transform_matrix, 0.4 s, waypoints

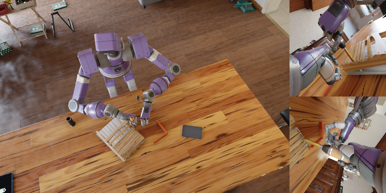R 558 -24 961, 92 16 -36, -18 98 -5, 0, tips 66 96 78, 21 32 75, 5 28 62, -11 28 52. L 499 41 866, 39 -22 -89, -77 45 -45, 2, tips 18 -34 106, 18 -60 108, 7 -43 74, -10 -40 66. Base. Camera 1224 -98 2397, -52 12 -84, 34 94 -7
right matrix: -0.350 -0.185 0.918 0.558 -0.111 0.982 0.155 -0.024 -0.930 -0.048 -0.364 0.961; gripper: 0.000; thumb: 0.066 0.096 0.078; index: 0.021 0.032 0.075; middle: 0.005 0.028 0.062; ring: -0.011 0.028 0.052
left matrix: -0.501 -0.771 0.393 0.499 -0.865 0.448 -0.224 0.041 -0.004 -0.452 -0.892 0.866; gripper: 0.002; thumb: 0.018 -0.034 0.106; index: 0.018 -0.060 0.108; middle: 0.007 -0.043 0.074; ring: -0.010 -0.040 0.066
base: 0.000 0.000 0.000

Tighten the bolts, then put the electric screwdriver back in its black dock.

right matrix: -0.356 -0.185 0.916 0.560 -0.116 0.981 0.153 -0.023 -0.927 -0.052 -0.371 0.957; thumb: 0.064 0.095 0.080; index: 0.021 0.031 0.069; middle: 0.006 0.030 0.059; ring: -0.011 0.030 0.050
left matrix: -0.501 -0.771 0.393 0.499 -0.865 0.448 -0.224 0.041 -0.003 -0.452 -0.892 0.866; index: 0.018 -0.059 0.108; middle: 0.006 -0.043 0.074; ring: -0.010 -0.040 0.065
